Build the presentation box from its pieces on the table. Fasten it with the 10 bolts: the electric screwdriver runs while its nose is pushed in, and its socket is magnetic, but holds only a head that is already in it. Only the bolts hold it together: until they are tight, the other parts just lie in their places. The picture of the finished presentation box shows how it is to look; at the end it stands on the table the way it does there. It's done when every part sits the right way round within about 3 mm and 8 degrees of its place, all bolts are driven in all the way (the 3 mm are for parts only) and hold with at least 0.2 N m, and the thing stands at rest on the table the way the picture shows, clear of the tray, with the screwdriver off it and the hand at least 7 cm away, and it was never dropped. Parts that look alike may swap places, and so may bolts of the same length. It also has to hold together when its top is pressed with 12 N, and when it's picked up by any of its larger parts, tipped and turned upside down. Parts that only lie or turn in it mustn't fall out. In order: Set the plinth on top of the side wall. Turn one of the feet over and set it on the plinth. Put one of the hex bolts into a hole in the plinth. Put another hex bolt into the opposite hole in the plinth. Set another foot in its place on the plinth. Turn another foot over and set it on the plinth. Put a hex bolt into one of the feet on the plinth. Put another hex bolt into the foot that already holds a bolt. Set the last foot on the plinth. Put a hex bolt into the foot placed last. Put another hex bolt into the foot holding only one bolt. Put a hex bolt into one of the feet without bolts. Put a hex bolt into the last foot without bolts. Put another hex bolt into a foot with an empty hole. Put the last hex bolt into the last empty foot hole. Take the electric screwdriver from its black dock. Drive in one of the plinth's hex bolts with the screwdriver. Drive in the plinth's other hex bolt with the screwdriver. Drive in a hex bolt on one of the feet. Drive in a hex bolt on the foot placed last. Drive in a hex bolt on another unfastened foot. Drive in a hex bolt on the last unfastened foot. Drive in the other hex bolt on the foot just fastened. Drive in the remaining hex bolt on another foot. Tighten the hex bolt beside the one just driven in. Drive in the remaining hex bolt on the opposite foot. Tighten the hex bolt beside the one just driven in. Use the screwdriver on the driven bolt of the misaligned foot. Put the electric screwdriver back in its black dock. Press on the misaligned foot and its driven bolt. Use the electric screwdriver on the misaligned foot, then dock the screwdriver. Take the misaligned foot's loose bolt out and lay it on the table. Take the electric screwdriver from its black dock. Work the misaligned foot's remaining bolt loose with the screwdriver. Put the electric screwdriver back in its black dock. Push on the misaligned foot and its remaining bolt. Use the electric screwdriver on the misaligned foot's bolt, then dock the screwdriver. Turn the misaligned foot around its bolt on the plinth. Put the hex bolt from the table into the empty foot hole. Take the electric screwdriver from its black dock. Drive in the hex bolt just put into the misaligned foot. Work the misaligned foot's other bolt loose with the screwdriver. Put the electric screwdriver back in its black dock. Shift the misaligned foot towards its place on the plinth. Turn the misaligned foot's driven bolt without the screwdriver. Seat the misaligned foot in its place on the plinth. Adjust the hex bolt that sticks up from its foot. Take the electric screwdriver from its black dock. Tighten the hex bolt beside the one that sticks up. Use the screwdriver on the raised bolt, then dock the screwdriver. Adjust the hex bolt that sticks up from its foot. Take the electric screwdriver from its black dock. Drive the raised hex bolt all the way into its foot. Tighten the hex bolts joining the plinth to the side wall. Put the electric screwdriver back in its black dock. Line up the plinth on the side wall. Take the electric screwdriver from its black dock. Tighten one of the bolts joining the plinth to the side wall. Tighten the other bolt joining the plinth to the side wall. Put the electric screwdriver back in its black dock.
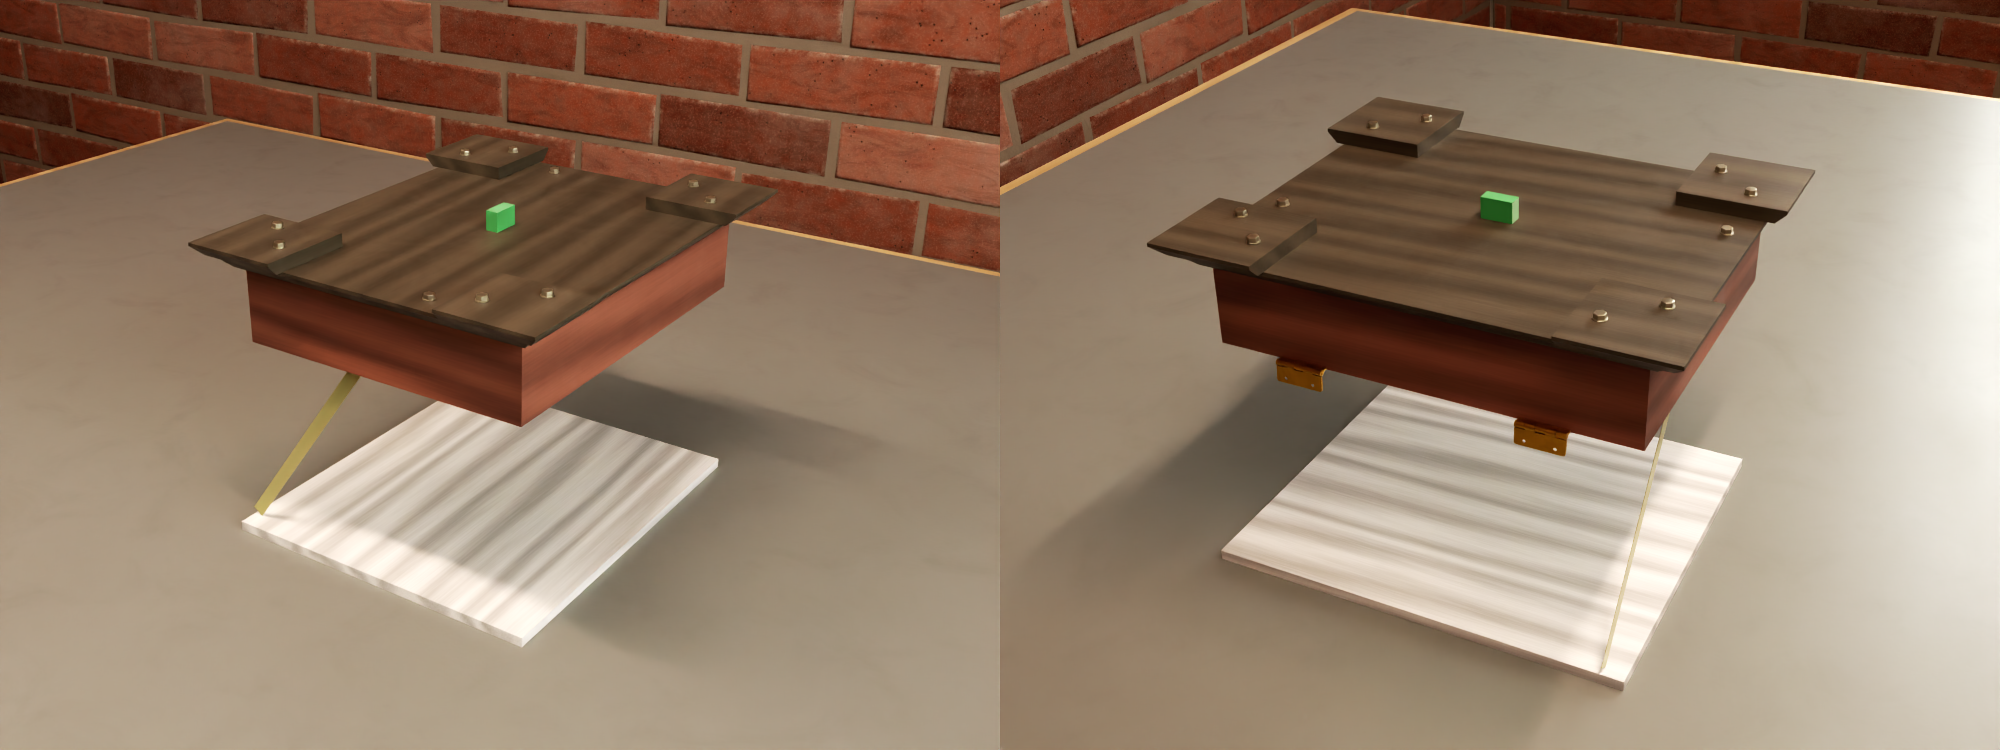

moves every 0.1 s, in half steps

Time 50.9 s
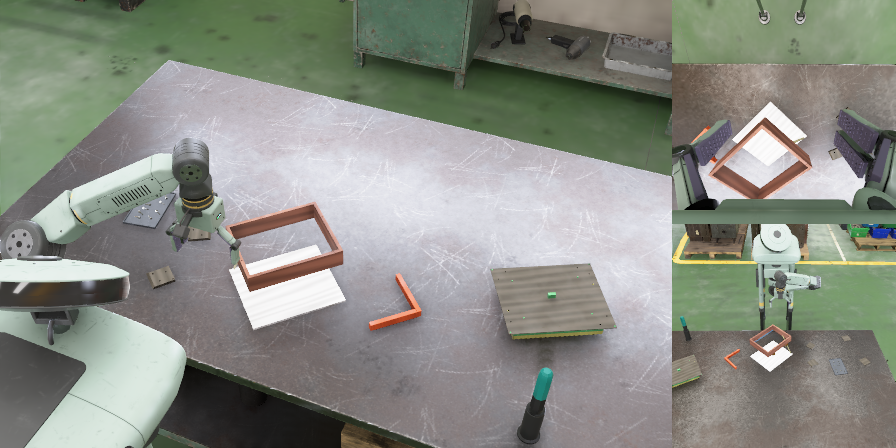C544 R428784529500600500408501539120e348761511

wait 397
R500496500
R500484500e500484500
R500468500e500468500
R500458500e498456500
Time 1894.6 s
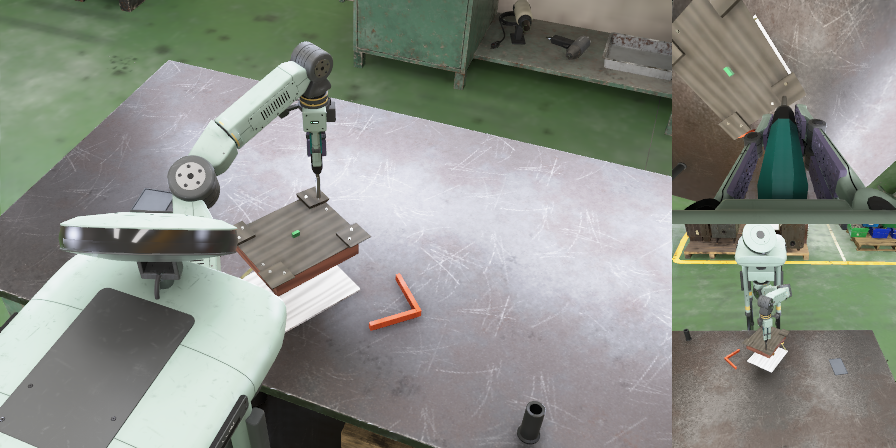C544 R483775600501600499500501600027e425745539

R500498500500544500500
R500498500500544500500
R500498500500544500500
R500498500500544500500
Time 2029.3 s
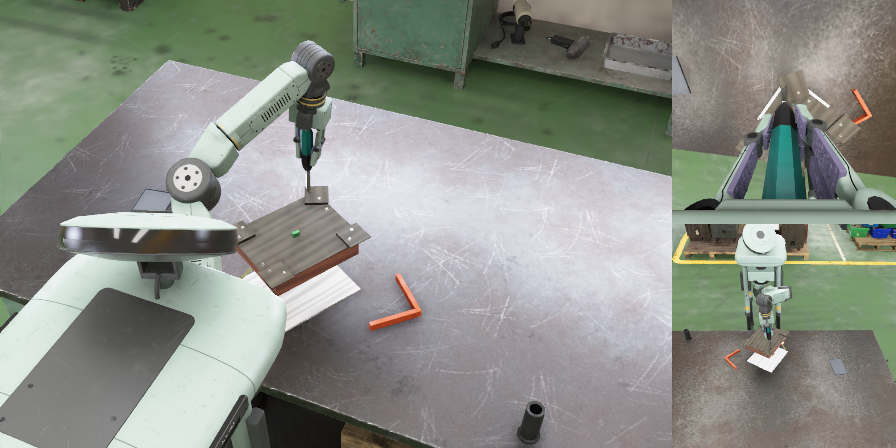C544 R478773599491600502594509468027e424748540

hold
hold
R500496500
hold
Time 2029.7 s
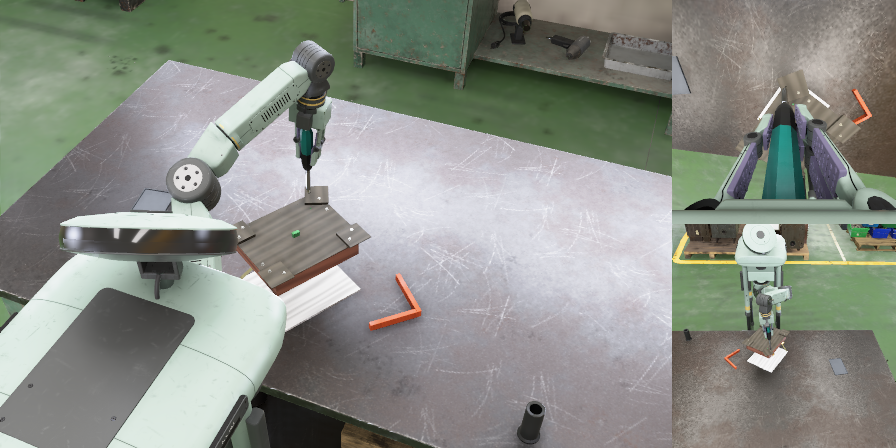C544 R478773599491600502594509468027e424748540

R500492500498500500500
R500492500e510490496
R499494504494500499500e517484493
R497496507489500498500e525480492
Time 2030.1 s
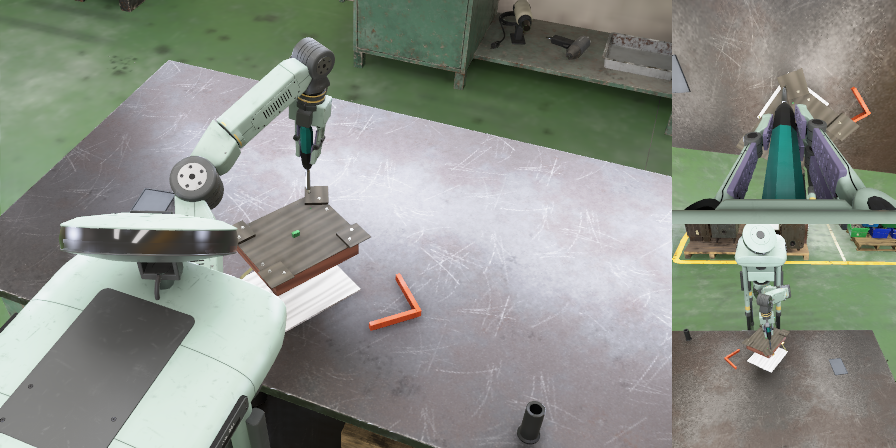C544 R478772600491600499594508468027e426746539

R495498509486500498500e534480494
R495496509486500498500e539478493
R495498509487500498500e541480493
R495498509489500498500e539484493
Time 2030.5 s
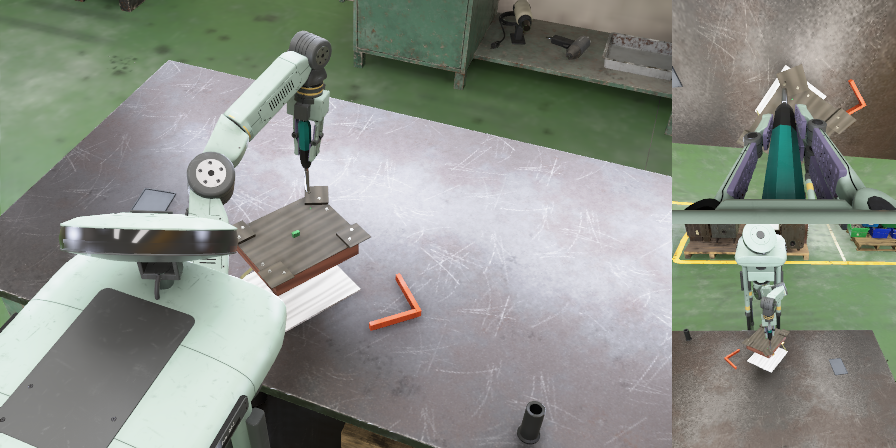C544 R477772601493599488594503467027e434742538

R497498509493500497500
R497496505e516494497
R498498502500500498500
hold
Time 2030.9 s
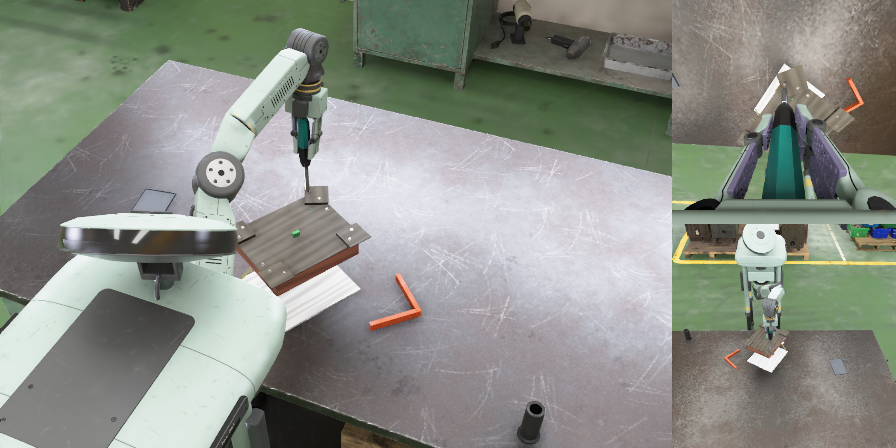C544 R477771603495599486595501468027e437741537

hold
R500500500498500500500
hold
hold
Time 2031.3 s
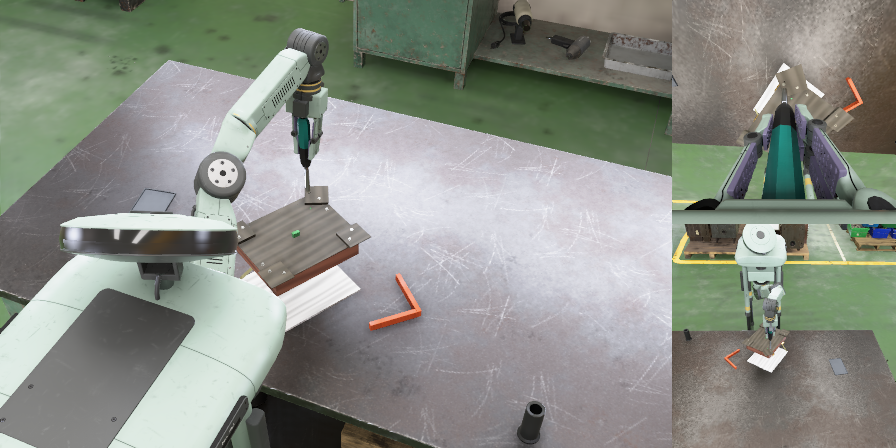C544 R477772603494599485595501467027e438742538

hold
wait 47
R500494500502500500500
R500490500
R498490498502500500500
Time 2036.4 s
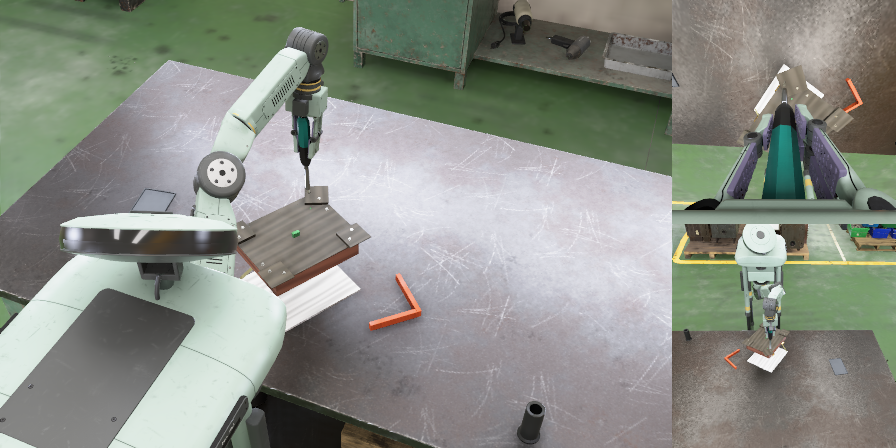C544 R477771603495599486595501467027e438741537

hold
R500502500
R502508500496500501500
R502508500
